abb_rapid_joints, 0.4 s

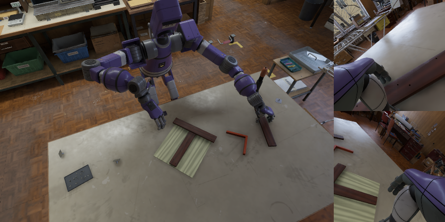R joints 151 58 -110 106 90 -59 29, 556 -212 292, 0 -1 -100, 94 34 0, 68, tips 15 5 124, 21 88 126, 4 88 125, -13 89 122. L joints 91 40 -64 44 33 -66 83, 653 484 15, 7 -2 -100, -35 -94 -1, 67, tips 15 -6 125, 21 -87 126, 4 -90 125, -12 -87 122. Torso joints 380. Base. Camera 1127 -340 1119, -58 19 -79, 37 93 -5
T_ROB_R: MoveAbsJ [150.9,58.5,-110.2,105.8,89.8,-58.9,29.2], vmax, fine, tool0;
T_ROB_R: g_MoveTo 68.4;
T_ROB_R: Set_thumb [14.7,5.1,124.1];
T_ROB_R: Set_index [20.5,88.4,125.7];
T_ROB_R: Set_middle [4.0,88.5,125.1];
T_ROB_R: Set_ring [-12.6,89.1,121.7];
T_ROB_L: MoveAbsJ [91.4,39.8,-63.6,44.1,32.6,-66.5,83.4], vmax, fine, tool0;
T_ROB_L: g_MoveTo 67.1;
T_ROB_L: Set_thumb [15.2,-6.5,124.6];
T_ROB_L: Set_index [20.7,-87.3,125.8];
T_ROB_L: Set_middle [4.1,-89.8,125.1];
T_ROB_L: Set_ring [-12.4,-86.6,121.6];
Set_torso [380.4];
Set_base [0.0,0.0,0.0];

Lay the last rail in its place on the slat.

T_ROB_R: MoveAbsJ [150.9,58.4,-110.2,105.8,89.8,-58.9,29.2], vmax, fine, tool0;
T_ROB_R: g_MoveTo 68.2;
T_ROB_R: Set_thumb [14.8,4.7,124.0];
T_ROB_R: Set_index [20.5,88.3,125.7];
T_ROB_R: Set_middle [4.0,88.8,125.1];
T_ROB_R: Set_ring [-12.6,89.0,121.7];
T_ROB_L: MoveAbsJ [91.3,39.7,-63.5,43.8,33.1,-66.3,83.1], vmax, fine, tool0;
T_ROB_L: g_MoveTo 60.2;
T_ROB_L: Set_thumb [14.8,-14.1,124.1];
T_ROB_L: Set_index [20.7,-83.5,125.3];
T_ROB_L: Set_middle [4.1,-86.7,125.1];
T_ROB_L: Set_ring [-12.4,-82.9,121.6];
Set_base [-0.1,-0.1,0.0];
